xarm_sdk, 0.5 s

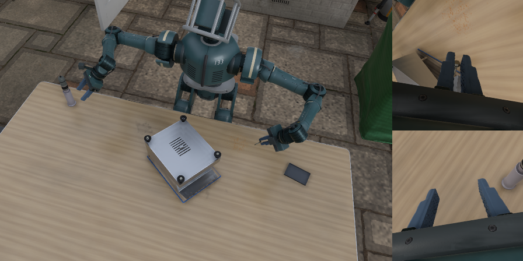R 350 -555 218, 44 -57 -69, -76 -65 5, 60. L 360 342 173, -23 -53 -82, 62 57 -54, 11. Base. Camera 1210 154 1332, -58 -9 -81, -23 97 6
right.set_servo_cartesian([350.5, -554.7, 217.9, 175.8, -46.2, -46.2])
right.set_gripper_position(461)
left.set_servo_cartesian([359.6, 341.9, 172.5, -146.4, 11.2, 139.9])
left.set_gripper_position(82)
base.move(0.0, 0.0, 0.0)

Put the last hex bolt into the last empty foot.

right.set_servo_cartesian([308.1, -626.5, 224.2, 180.6, -57.8, -60.6])
left.set_servo_cartesian([349.1, 217.5, 202.9, -132.3, -13.1, 168.6])
left.set_gripper_position(0)
